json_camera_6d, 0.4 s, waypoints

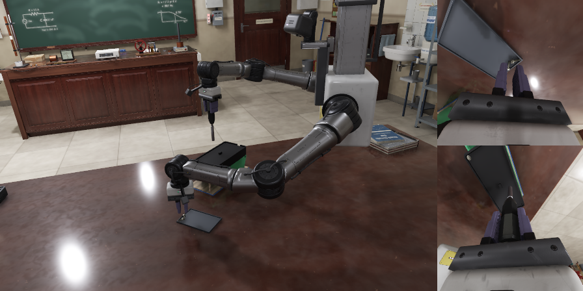R -34 -164 1479, 6 91 41, -66 -27 70, 29. L -136 236 1250, 5 92 39, -100 8 -6, 14. Base. Camera 779, -6 -91 -41
{"right": {"position": [-0.034, -0.164, 1.479], "rotation": [-0.750, 0.312, -0.583, -0.658, -0.270, 0.703], "gripper": 0.029}, "left": {"position": [-0.136, 0.236, 1.250], "rotation": [0.083, 0.389, -0.917, -0.995, 0.082, -0.055], "gripper": 0.014}, "base": [0.000, 0.000, 0.000]}

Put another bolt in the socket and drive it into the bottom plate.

{"right": {"position": [-0.034, -0.165, 1.479], "rotation": [-0.750, 0.312, -0.583, -0.658, -0.270, 0.702], "gripper": 0.000}, "left": {"position": [-0.136, 0.235, 1.255], "rotation": [0.130, 0.403, -0.906, -0.991, 0.081, -0.106], "gripper": 0.014}, "base": [0.000, 0.000, 0.000]}
